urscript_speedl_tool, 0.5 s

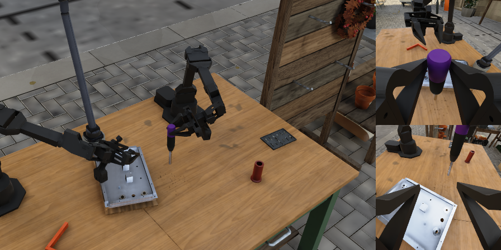R -129 1190 1303, 63 51 59, 74 -13 -66, 60. L 14 1140 1376, -89 36 -30, -32 -1 95, 31. Camera 2194, 4 63 78, 100 -7 0

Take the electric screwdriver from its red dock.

speedl(in_tool([0.063, 0.028, 0.067, 0.03, 0.33, 0.24]), a=5) # right
rq_move(24) # right
speedl(in_tool([0.047, 0.022, 0.119, -0.12, 0.02, 0.05]), a=5) # left
rq_move(172) # left
